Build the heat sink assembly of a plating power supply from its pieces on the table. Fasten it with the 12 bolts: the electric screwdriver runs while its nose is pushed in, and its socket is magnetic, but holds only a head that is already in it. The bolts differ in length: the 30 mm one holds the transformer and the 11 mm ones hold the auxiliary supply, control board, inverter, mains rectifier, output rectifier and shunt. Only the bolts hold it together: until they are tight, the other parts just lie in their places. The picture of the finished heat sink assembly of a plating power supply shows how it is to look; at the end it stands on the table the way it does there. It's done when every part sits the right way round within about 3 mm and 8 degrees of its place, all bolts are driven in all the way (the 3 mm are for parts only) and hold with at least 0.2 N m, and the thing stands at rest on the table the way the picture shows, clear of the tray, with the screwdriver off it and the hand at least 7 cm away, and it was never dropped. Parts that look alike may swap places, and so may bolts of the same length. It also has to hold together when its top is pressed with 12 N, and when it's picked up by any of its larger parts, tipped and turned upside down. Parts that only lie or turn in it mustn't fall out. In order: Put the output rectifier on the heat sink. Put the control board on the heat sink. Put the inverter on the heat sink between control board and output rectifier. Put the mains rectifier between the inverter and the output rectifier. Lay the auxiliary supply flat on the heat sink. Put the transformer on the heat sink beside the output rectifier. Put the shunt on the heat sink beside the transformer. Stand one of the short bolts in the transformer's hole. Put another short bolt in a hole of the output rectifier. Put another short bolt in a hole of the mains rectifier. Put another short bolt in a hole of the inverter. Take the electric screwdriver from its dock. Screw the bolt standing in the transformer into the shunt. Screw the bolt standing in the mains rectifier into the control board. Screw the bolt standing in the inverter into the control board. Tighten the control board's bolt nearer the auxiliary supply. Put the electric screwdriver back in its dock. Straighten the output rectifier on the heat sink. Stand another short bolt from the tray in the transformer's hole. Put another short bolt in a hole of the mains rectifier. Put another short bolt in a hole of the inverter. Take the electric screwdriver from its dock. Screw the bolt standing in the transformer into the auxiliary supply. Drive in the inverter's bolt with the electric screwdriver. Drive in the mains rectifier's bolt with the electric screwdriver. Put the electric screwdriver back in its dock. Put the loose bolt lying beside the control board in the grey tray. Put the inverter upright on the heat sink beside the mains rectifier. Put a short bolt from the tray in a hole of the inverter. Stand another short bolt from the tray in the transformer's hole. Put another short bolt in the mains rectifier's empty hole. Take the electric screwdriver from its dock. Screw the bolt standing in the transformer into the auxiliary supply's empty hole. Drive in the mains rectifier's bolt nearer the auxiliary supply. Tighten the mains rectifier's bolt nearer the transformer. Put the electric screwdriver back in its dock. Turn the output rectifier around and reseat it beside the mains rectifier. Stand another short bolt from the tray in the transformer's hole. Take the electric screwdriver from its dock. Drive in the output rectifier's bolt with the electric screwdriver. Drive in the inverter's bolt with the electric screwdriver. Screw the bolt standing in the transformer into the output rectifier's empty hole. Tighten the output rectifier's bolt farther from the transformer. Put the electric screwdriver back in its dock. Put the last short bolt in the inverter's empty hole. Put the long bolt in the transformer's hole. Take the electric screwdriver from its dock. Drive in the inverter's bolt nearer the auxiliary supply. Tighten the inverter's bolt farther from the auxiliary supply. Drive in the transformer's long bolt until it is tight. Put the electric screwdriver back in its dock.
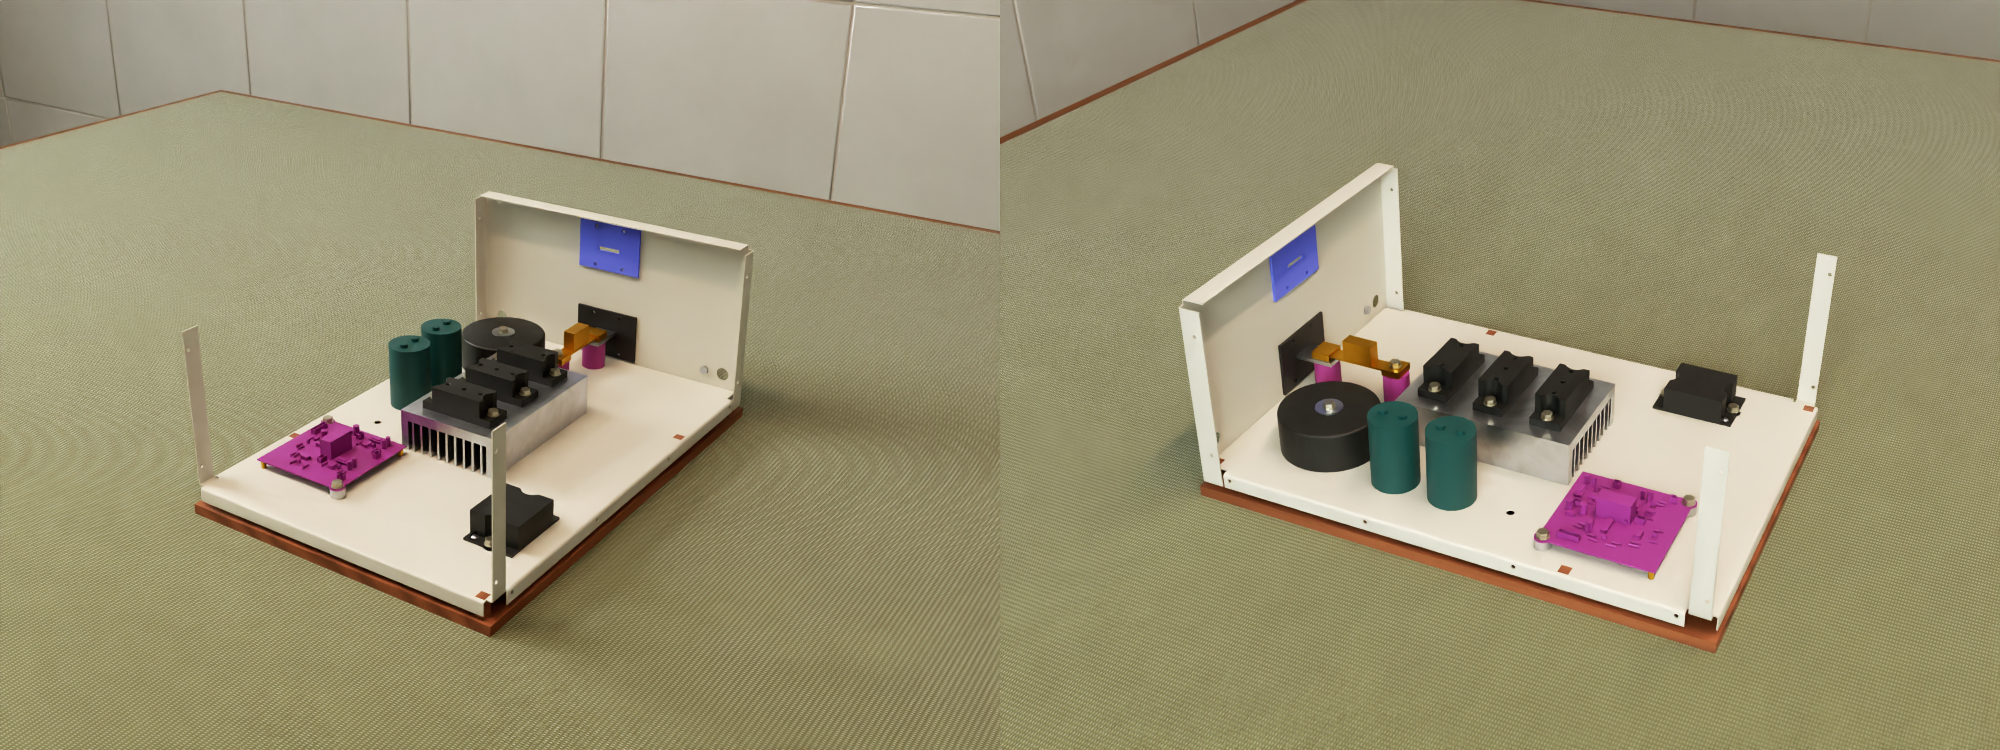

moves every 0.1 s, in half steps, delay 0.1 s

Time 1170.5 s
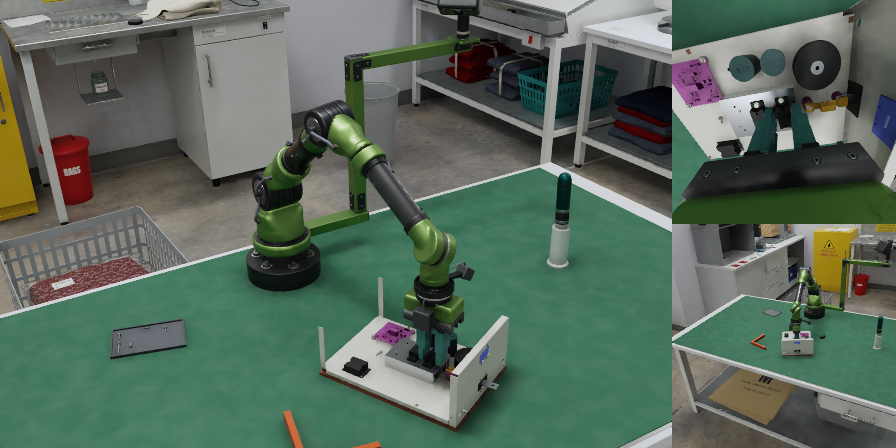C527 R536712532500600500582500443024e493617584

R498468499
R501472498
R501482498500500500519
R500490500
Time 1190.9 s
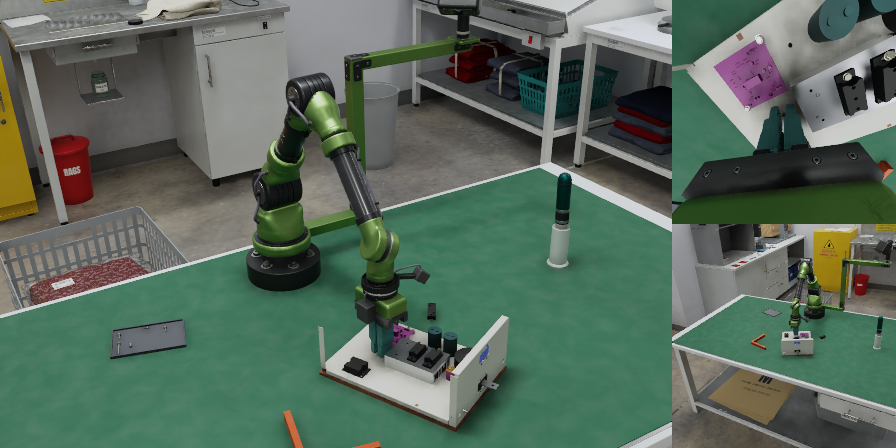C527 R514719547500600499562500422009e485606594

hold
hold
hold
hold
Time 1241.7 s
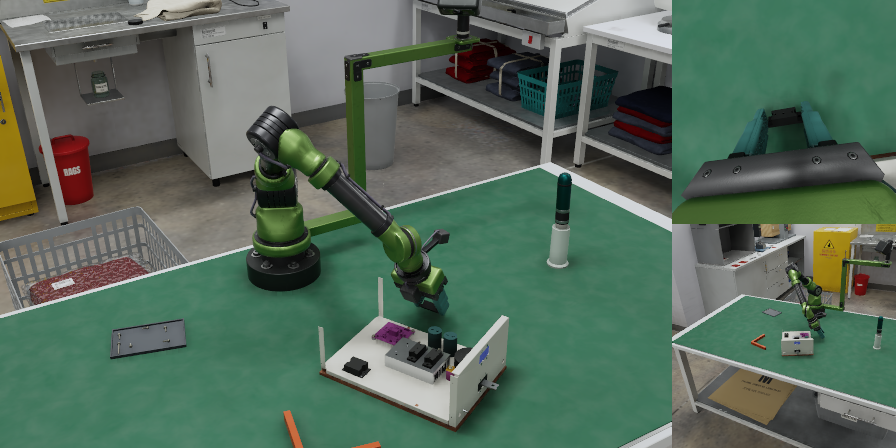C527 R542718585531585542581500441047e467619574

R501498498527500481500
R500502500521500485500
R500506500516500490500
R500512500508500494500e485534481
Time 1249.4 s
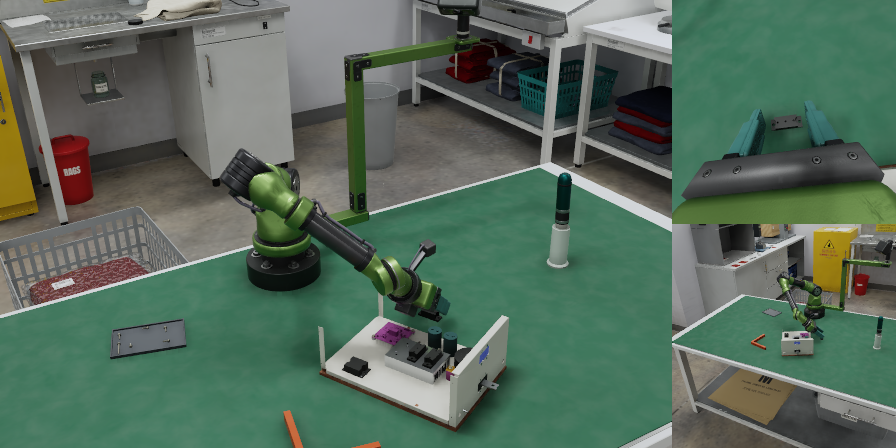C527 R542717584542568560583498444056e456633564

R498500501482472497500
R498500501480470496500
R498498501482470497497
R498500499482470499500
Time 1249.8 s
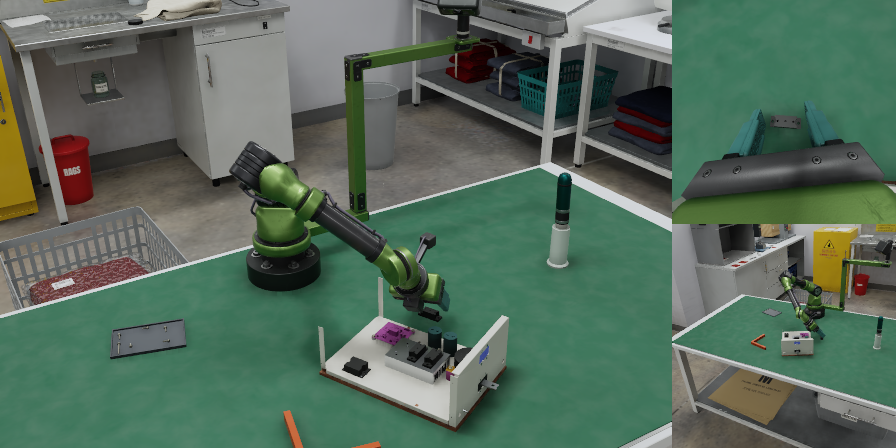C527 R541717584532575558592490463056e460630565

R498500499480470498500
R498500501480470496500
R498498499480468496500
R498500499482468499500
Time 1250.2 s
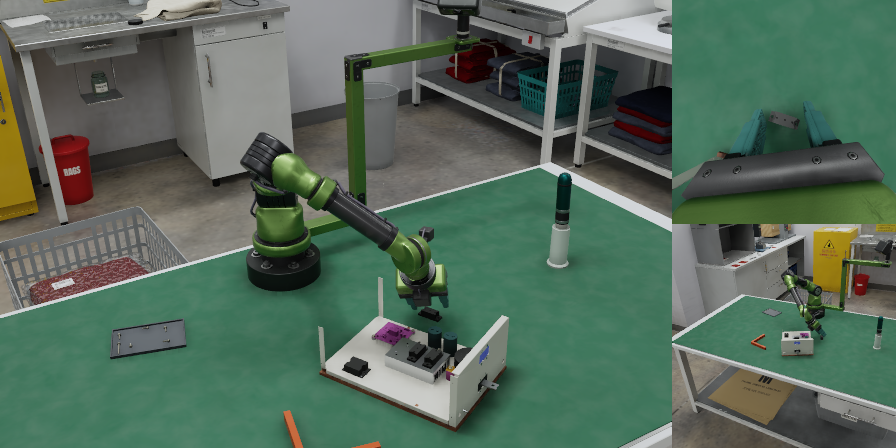C527 R540717584521583552598484486053e465627568

R498500499482470499497e516490509
R498500499480470496500
R498498499480470496500
R499498498480470498500
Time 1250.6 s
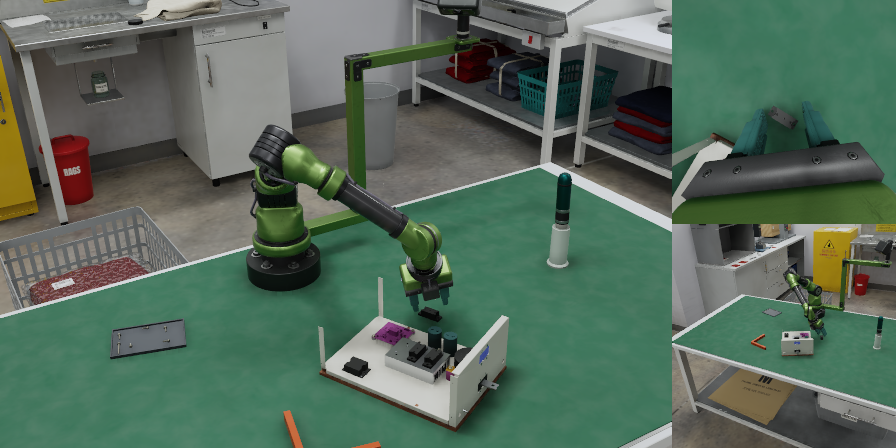C527 R540716584511589544598482512050e469624570

R499498496482470499500
R501500498482470497500
R501500498480470496503
R500500500480468498500
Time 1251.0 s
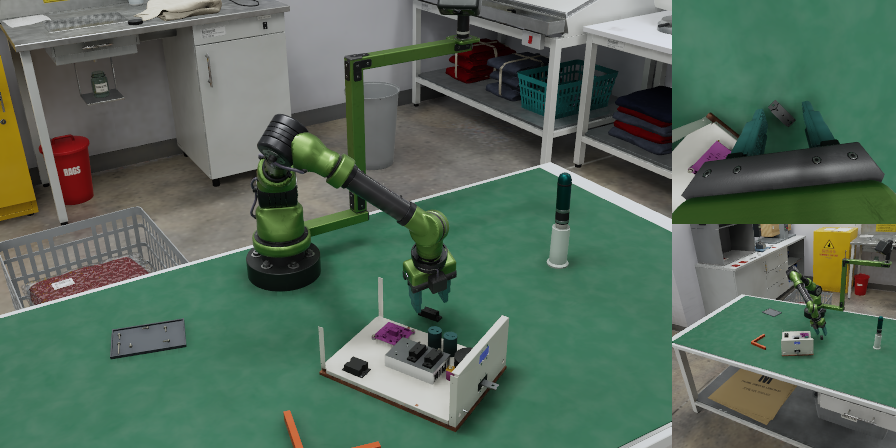C527 R540716584505595532592483536050e473620573

R499498498480468498500
R499498496482470497500
R501496496482470497497
R501498498482470499500e508488515
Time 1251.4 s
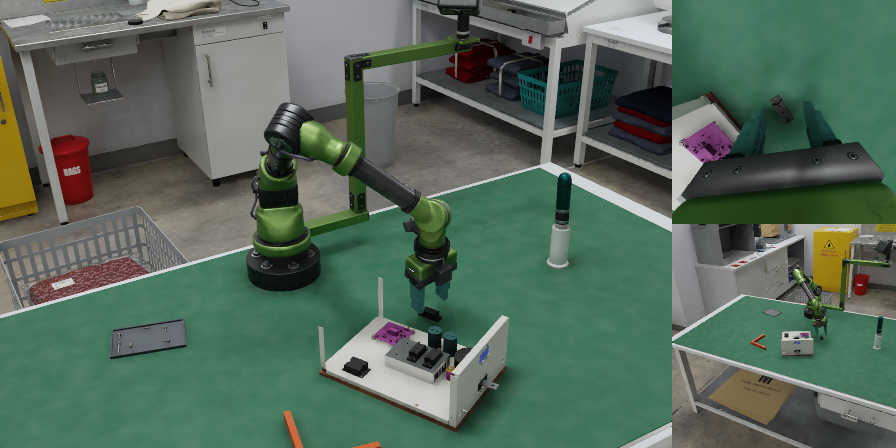C527 R540716583501598519581488558053e476617577

R501498498480470498500
R501498498482472497500
R503496497484474497500
R501498496488480498500
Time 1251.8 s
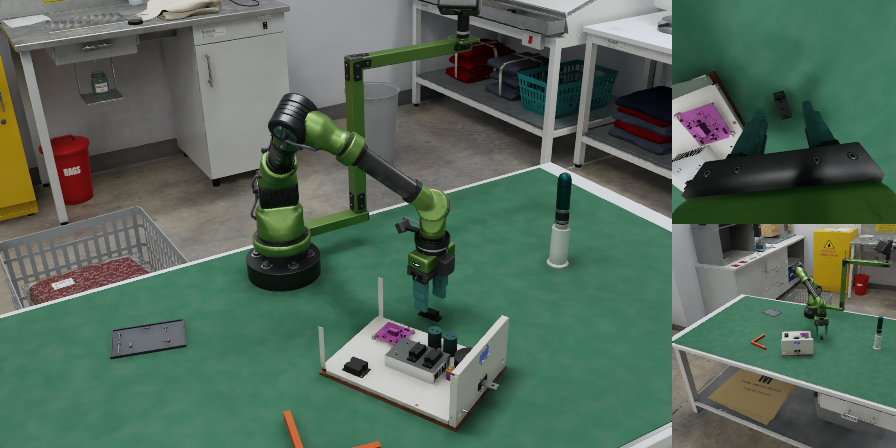C527 R540715582500600505566496575050e477614581

R501498498492486500500
R500500500496494499503
R500500500
hold
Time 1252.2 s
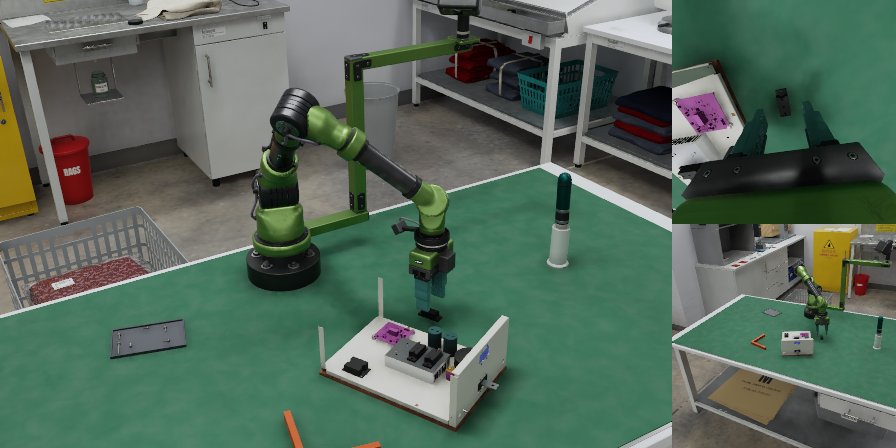C527 R540715582500600500559500580050e478612583

hold
R500500500500500500503
R500500500500500500497
hold
hold
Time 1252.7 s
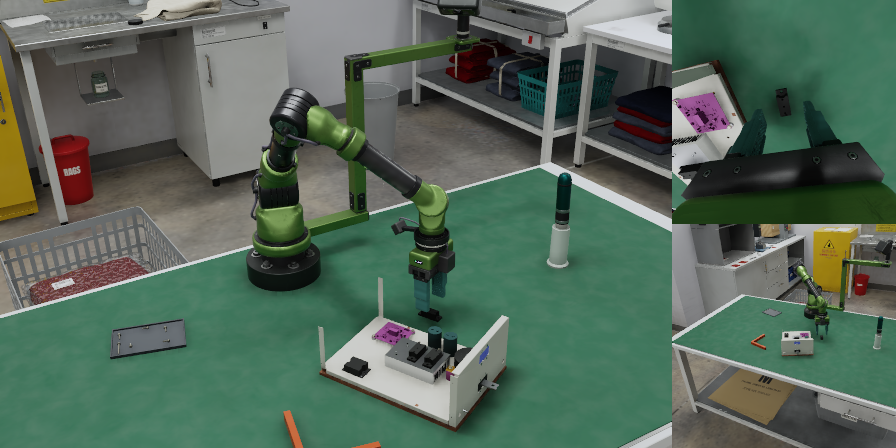C527 R540715582500600500559500580053e478612583

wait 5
R500500500500500500503
hold
hold
hold
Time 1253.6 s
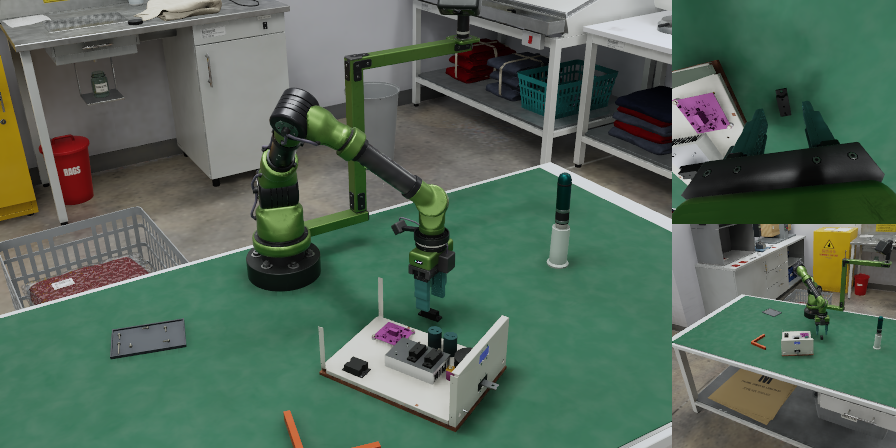C527 R540715582500600500559500580053e478612583

R500500500500500500497
hold
hold
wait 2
R500500500500500500495
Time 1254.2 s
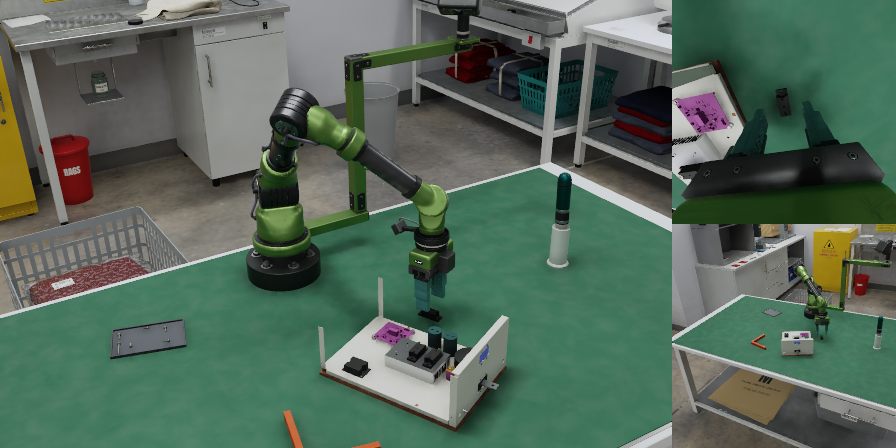C527 R540715582500600500559500580050e478612583

R500504500
R501510502500500500495
R499520502
R498524501499500502495
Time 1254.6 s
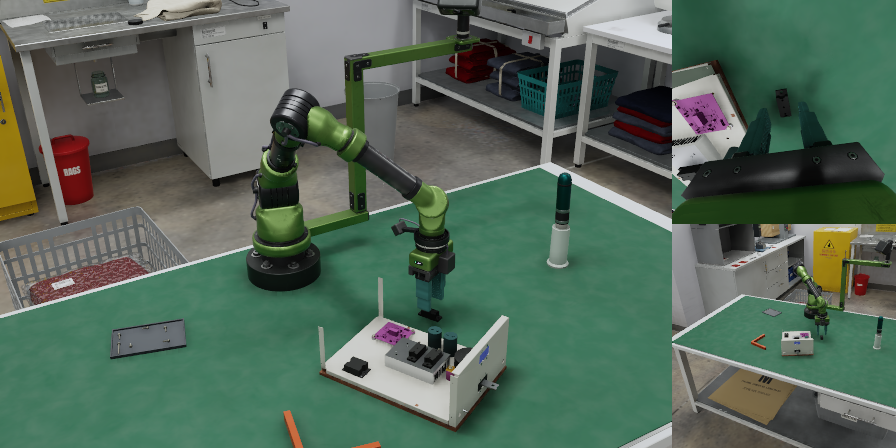C527 R540716582500600500559500580040e478612583

R498526499
R500524500498500499496
R502518501
R500512500
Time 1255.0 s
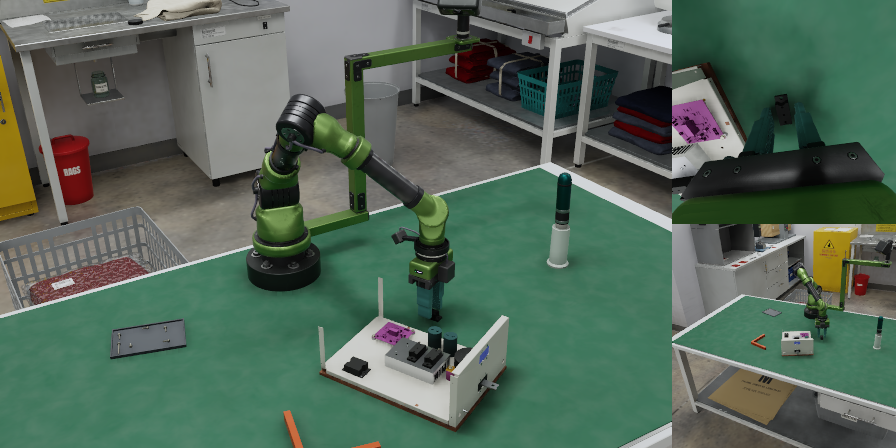C527 R540721582500600499559501580031e481614581

hold
hold
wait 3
R500500500500500500495
hold
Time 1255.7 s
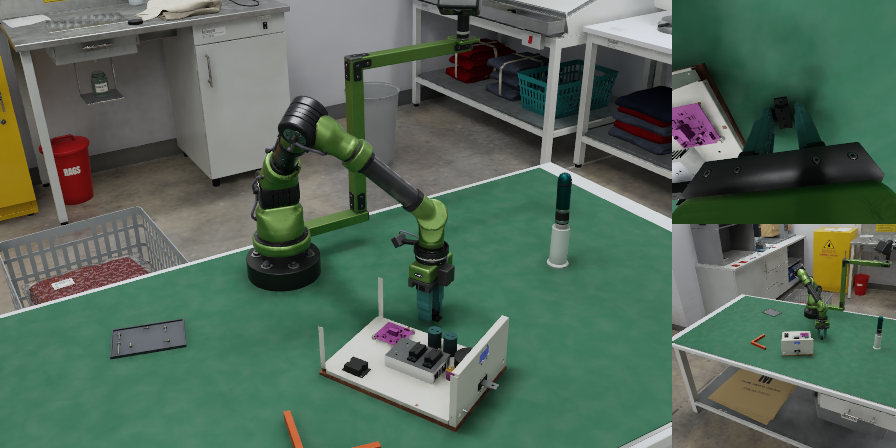C527 R540723582500600499559501580031e482615581

R500500500500500500495
hold
R500500500500500500495
hold
R500500500500500500495
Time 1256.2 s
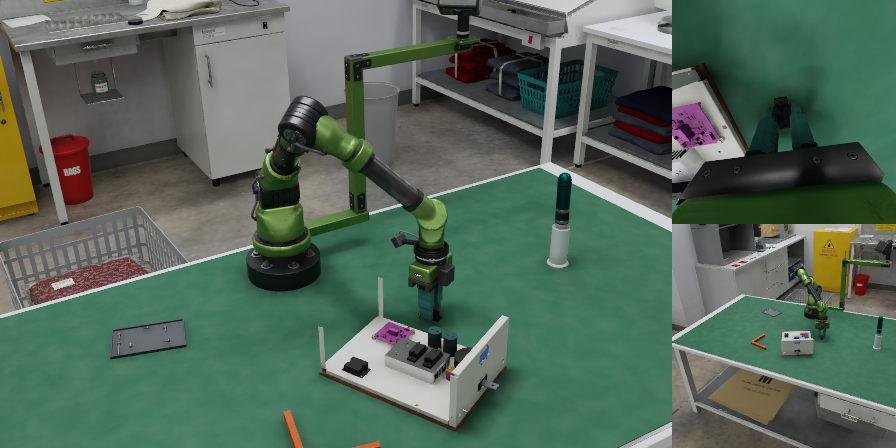C527 R540723582500600499559501580021e482615581

hold
R500500500500500500495
hold
R500500500500500500495
R500500500500500500504
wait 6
R500494500
R498488499
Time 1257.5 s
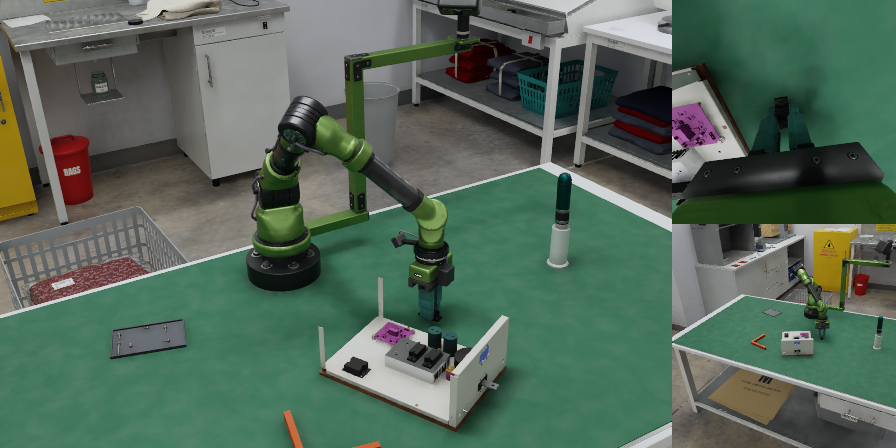C527 R540723582500600499559501580017e482615581

R497480495500506500500
R497476491502512501500e483492501
R493478481502520501500
R489482474500526500500
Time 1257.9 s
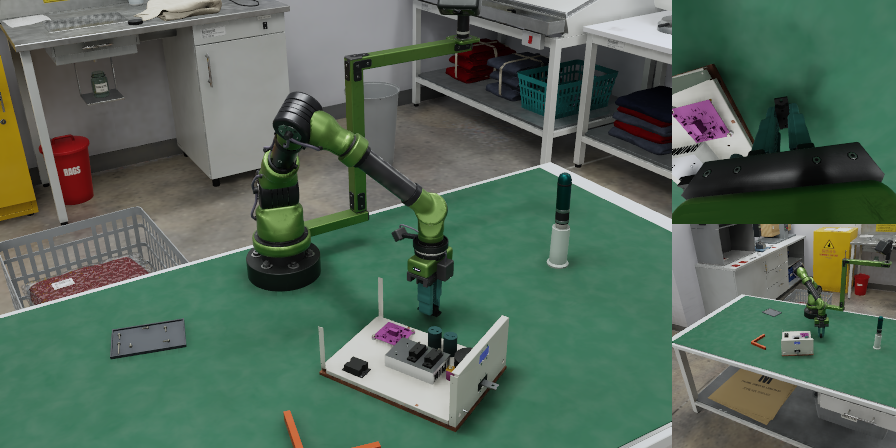C527 R539718581500600500564500577017e479613582

R488486469500532500500
R487488467500534500500
R487490467500536500500
R487490467500536500500
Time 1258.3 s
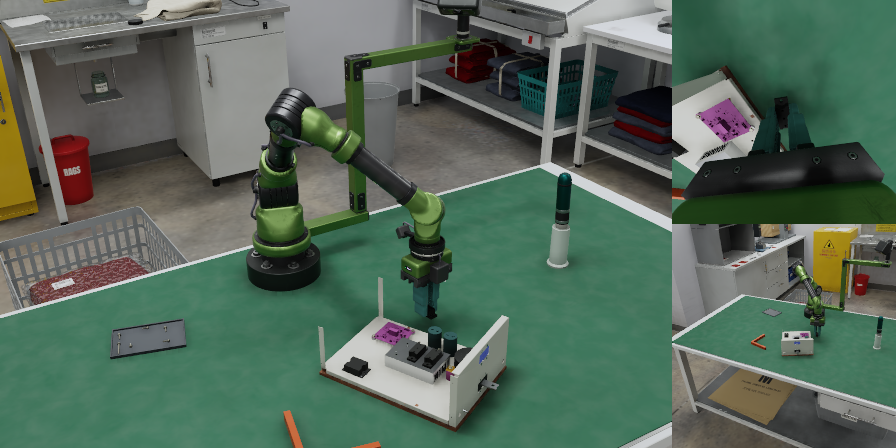C527 R537715574500600500580500559017e476612583

R486490469500534500500
R486490469498534499500
R486490469498536499500e488498498
R486490469500534500500
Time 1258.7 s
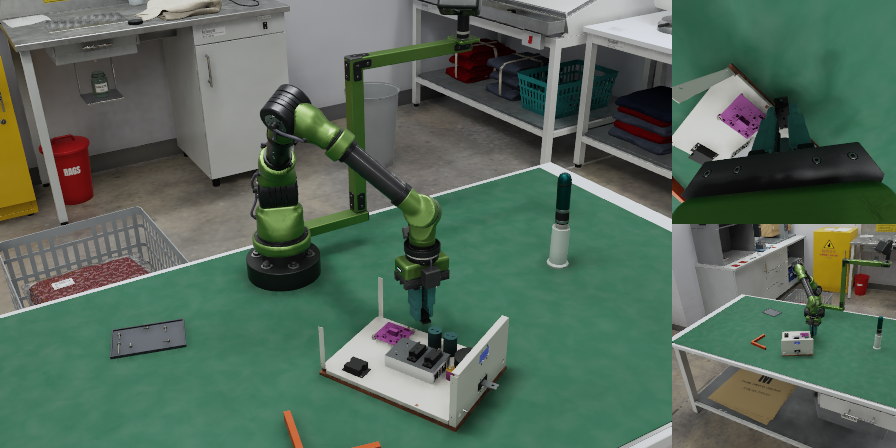C527 R534713568500600499593500536017e474610584

R486490469500534500500
R487490467500534500500
R487490467500536500500
R487490467500536500500
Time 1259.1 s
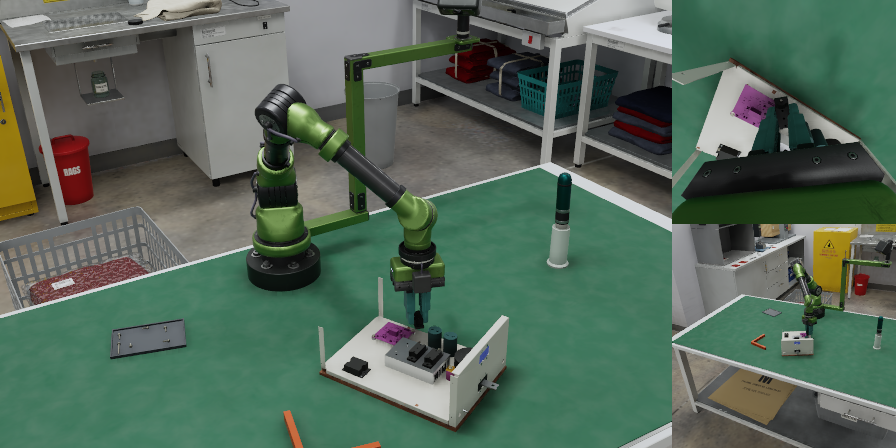C527 R531711561500600500599500511017e472610584

R486488469500534500500
R484488470500534500500
R485490468500534500500
R486492469500534500500
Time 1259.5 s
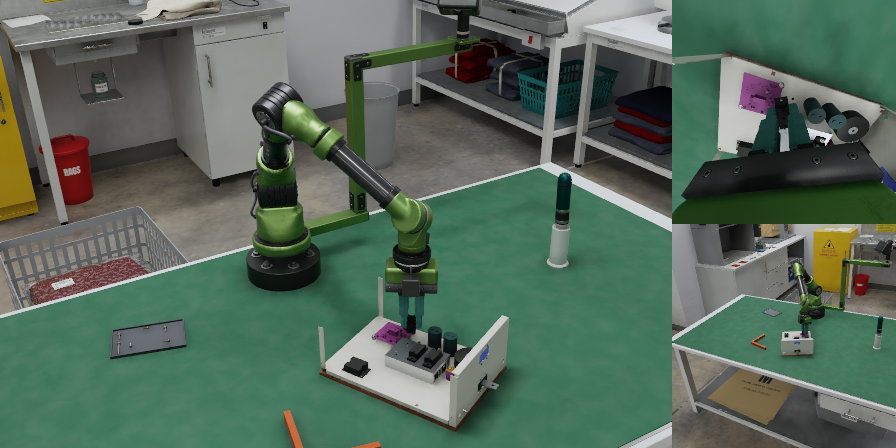C527 R528709554500600500599500485017e471609584

R486490469500534500500
R486488469500534500500
R487490467499534502500
R488492469499534502500
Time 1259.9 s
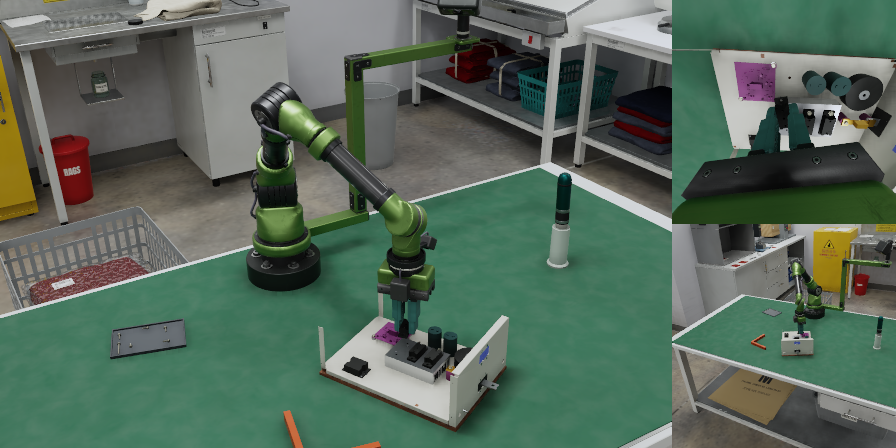C527 R525706547500600500592500460017e470609584

R491500474500528500500
R494508479500520500500e495510488
R495518488500512500500
R497522495498506499500
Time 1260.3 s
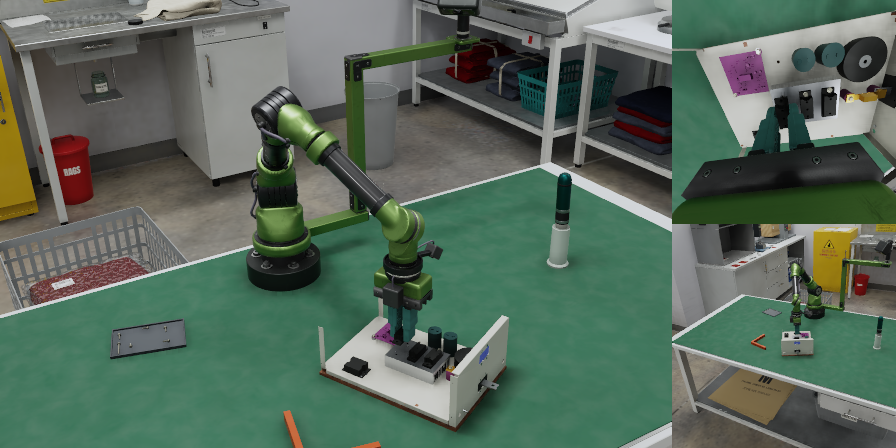C527 R524707542499600500583501444017e470611583

R499520498
R501514498500500500500
R501508498
hold
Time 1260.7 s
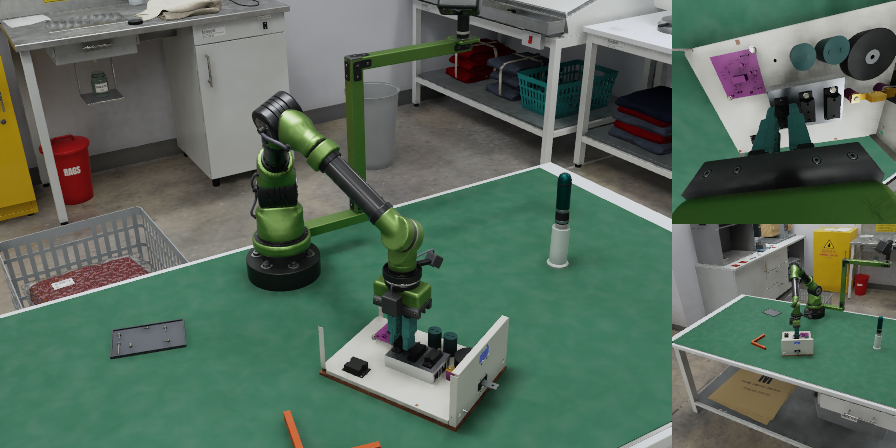C527 R523711542499600500582500443017e471612581

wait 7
R498502501
hold
hold
hold
hold
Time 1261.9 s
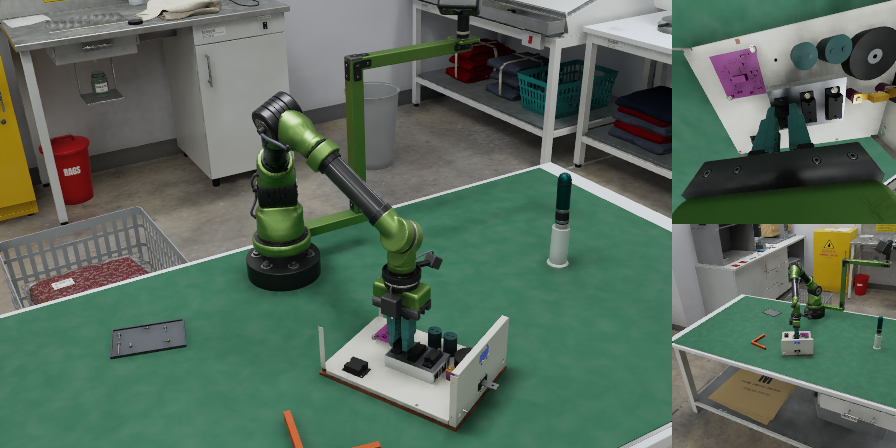C527 R523711542499600500582500443017e470612580

hold
hold
hold
R501502498
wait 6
R502502501
hold
R500502500
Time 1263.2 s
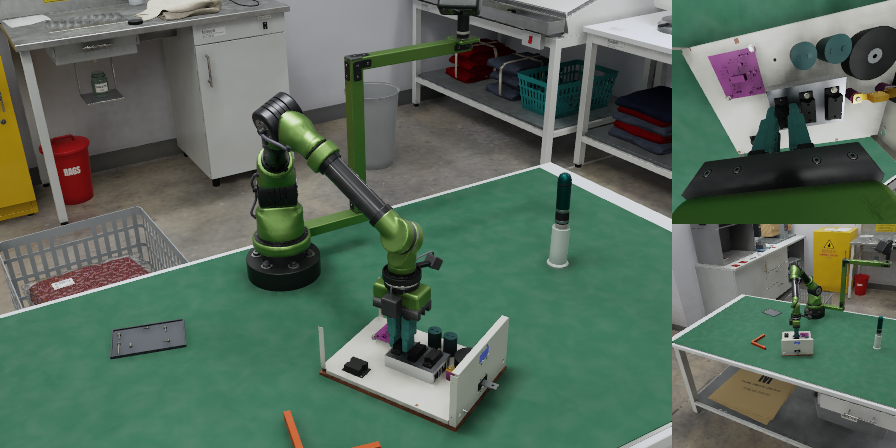C527 R523712541499600500582500443017e471613580

R500502500
R499504502
hold
hold
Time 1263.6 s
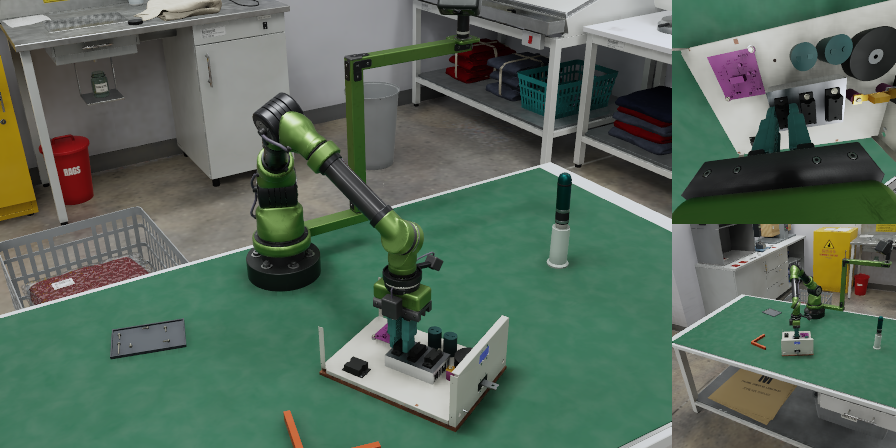C527 R523712542499600500582500443017e471613580

hold
R502502501
hold
hold
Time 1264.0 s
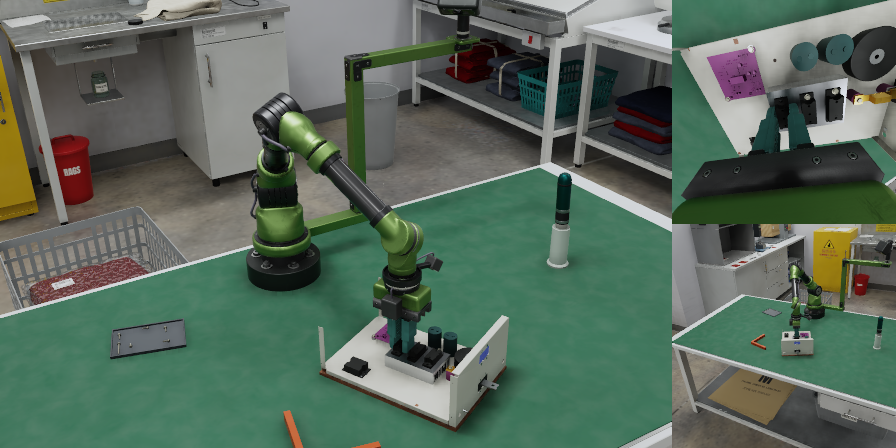C527 R523712542499600500582500443017e471613580

hold
hold
hold
Re534486525
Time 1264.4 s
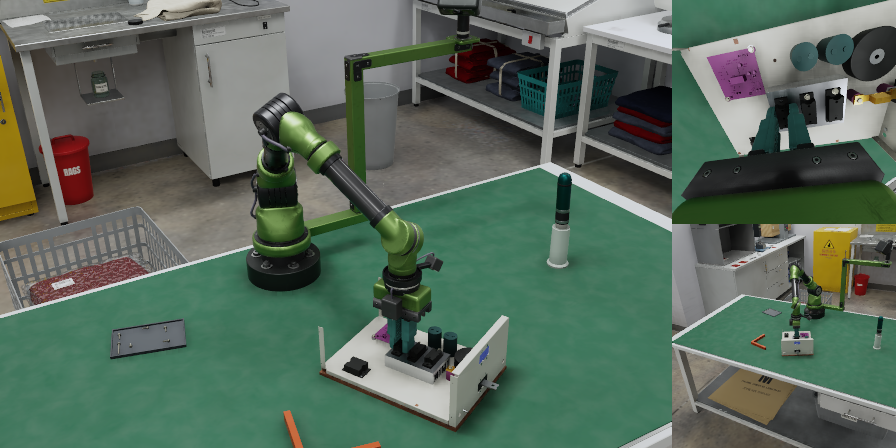C527 R523712542499600500582500443017e471613580

hold
hold
hold
hold
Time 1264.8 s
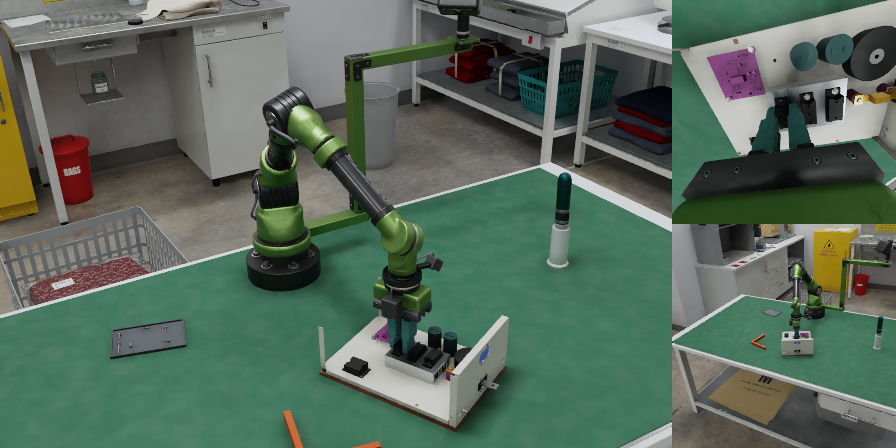C527 R523712542499600500582500442017e475611583

R500502500500500500509
hold
R502502501500500500514
R502502501500500500505
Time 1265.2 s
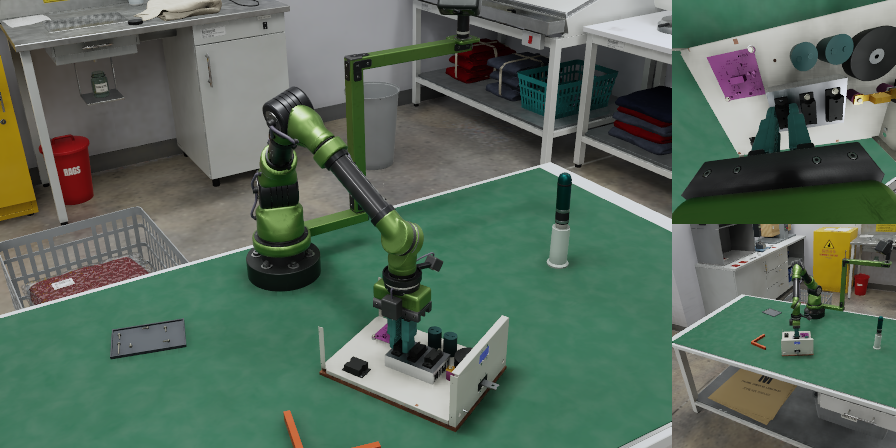C527 R523712542499600500582500442017e475611583

R501498498500500500497
R502494499
R502484499
R502472499499500498509
